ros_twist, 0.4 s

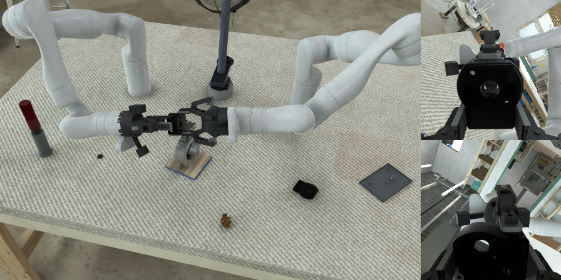R 510 -31 274, 1 98 22, -86 12 -49, 68. L 492 5 272, 0 -97 -22, -52 -19 83, 49. Camera 1250 253 989, -69 -16 -70, -23 97 0

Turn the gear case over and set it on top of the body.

right_twist: {linear: {x: 0.000, y: 0.000, z: 0.000}, angular: {x: 0.00, y: 0.00, z: 0.00}}
right_gripper: {position: 0.059}
left_twist: {linear: {x: 0.000, y: 0.000, z: 0.000}, angular: {x: 0.00, y: 0.00, z: 0.00}}
left_gripper: {position: 0.062}
